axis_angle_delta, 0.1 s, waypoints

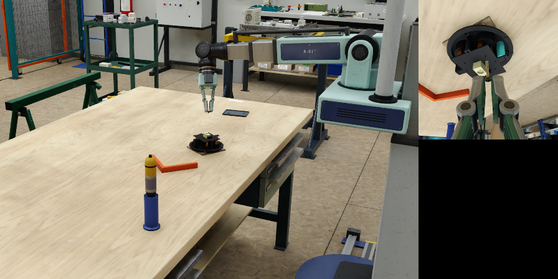R 606 65 901, -24 39 -89, -86 -51 1, 6. Base. Camera -200 1900 1488, 38 -86 -34, -91 -41 2

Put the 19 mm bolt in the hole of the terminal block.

position: -0.7 1.9 -0.1; rotation: 0.69 0.34 -0.64 17.1; gripper: 0.0
base: 0.0 0.0 0.0
